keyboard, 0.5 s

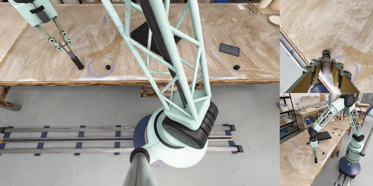R -434 462 514, 1 100 0, 70 -1 71, 31. Base. Head -26 65. Camera 653, 0 91 42, 100 0 0

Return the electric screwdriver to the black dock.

> f1 z33
